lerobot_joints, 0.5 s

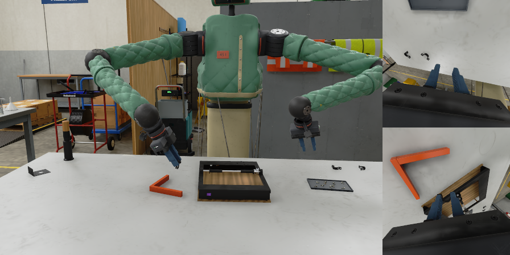R joints 77 47 -102 91 -67 61 -44, 766 -209 105, -21 47 -86, -93 16 32, 21. L joints 65 57 -91 117 77 -103 47, 553 330 111, -35 32 -88, -31 -92 -22, 31. Torso joints 778. Camera 1870 -38 475, -97 -10 -21, -10 99 0
{"right_j1.pos": 77.3, "right_j2.pos": 47.4, "right_j3.pos": -101.7, "right_j4.pos": 90.9, "right_j5.pos": -66.8, "right_j6.pos": 61.0, "right_j7.pos": -44.0, "right_grip.pos": 19, "left_j1.pos": 64.9, "left_j2.pos": 57.1, "left_j3.pos": -91.3, "left_j4.pos": 116.9, "left_j5.pos": 77.0, "left_j6.pos": -103.2, "left_j7.pos": 47.1, "left_grip.pos": 28, "t1.pos": 778.2}

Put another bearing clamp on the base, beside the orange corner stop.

{"right_j1.pos": 71.8, "right_j2.pos": 42.1, "right_j3.pos": -94.7, "right_j4.pos": 85.9, "right_j5.pos": -66.2, "right_j6.pos": 51.2, "right_j7.pos": -63.0, "right_grip.pos": 0, "left_j1.pos": 74.3, "left_j2.pos": 60.0, "left_j3.pos": -108.9, "left_j4.pos": 116.0, "left_j5.pos": 74.5, "left_j6.pos": -107.8, "left_j7.pos": 19.3, "left_grip.pos": 28, "t1.pos": 777.2}
